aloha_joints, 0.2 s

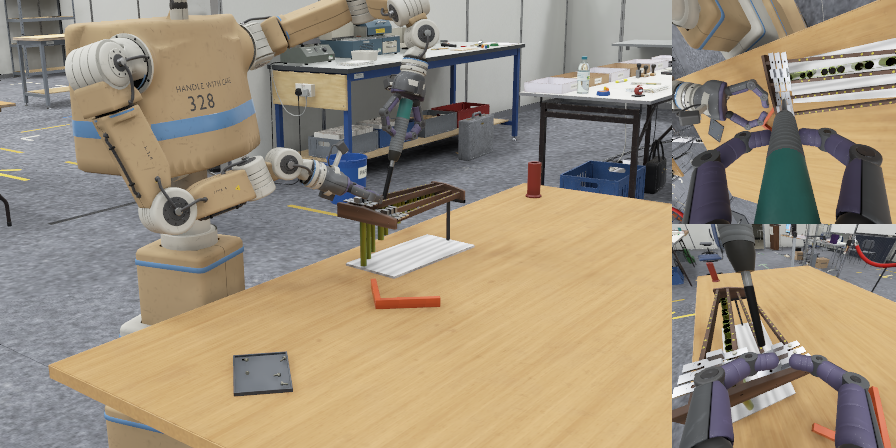R joints 16 -6 -60 95 11 -44 97, 402 153 181, 64 65 -41, 72 -70 0, 10, tips 0 -14 130, 0 13 130. L joints 117 36 -113 87 -72 39 26, 415 240 298, -12 -33 -93, 43 83 -35, 24, tips 0 21 130, 0 -19 131. Torso joints 542. Base. Camera 1088 -1554 640, -40 87 -27, 91 41 -3
[2.035, 0.634, -1.979, 1.512, -1.253, 0.681, 0.458, 0.19, 0.000, 0.021, 0.130, 0.000, -0.019, 0.131, 0.277, -0.103, -1.043, 1.663, 0.200, -0.770, 1.692, 0.08, 0.000, -0.014, 0.130, 0.000, 0.013, 0.130, 0.542, 0.000, 0.000, 0.000]

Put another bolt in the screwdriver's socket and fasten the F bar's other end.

[2.076, 0.617, -1.999, 1.551, -1.247, 0.677, 0.507, 0.07, 0.000, 0.008, 0.122, 0.000, 0.003, 0.118, 0.295, -0.076, -1.051, 1.690, 0.185, -0.791, 1.667, 0.08, 0.000, -0.013, 0.130, 0.000, 0.013, 0.130, 0.541, 0.000, 0.000, 0.000]
